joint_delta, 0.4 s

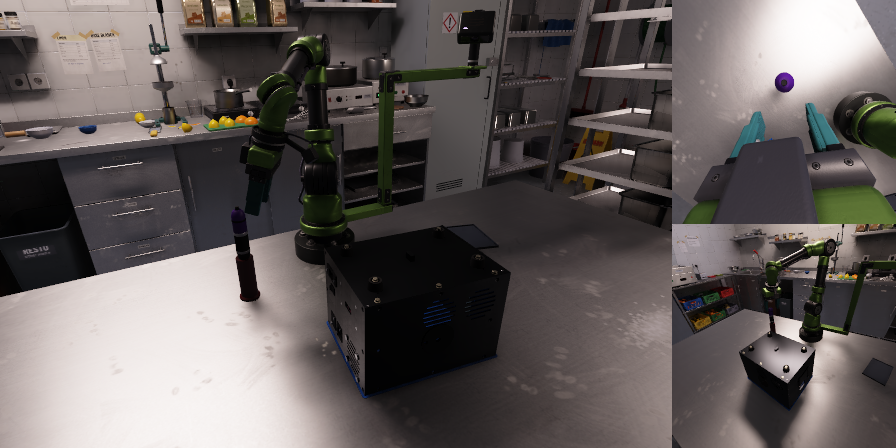R joints 25 -17 -12 125 -46 85 65, 151 -209 242, -16 -25 -96, -87 50 2, 60. Camera 886 -369 524, -83 38 -42, 43 90 -3

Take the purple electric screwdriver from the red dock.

R509485528543440470568500
